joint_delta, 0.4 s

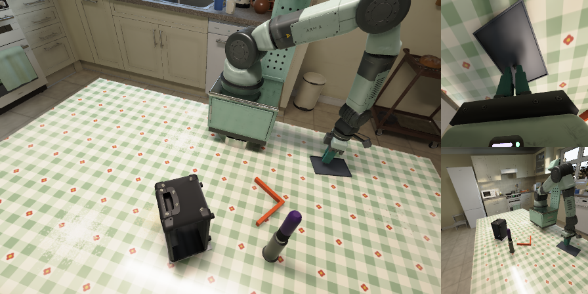R joints -73 54 12 117 132 -14 41, 46 375 31, 0 0 -100, 100 -6 0, 11. Camera 764 76 651, -70 -14 -70, -28 95 9

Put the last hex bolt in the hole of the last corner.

R493491490518496512509500
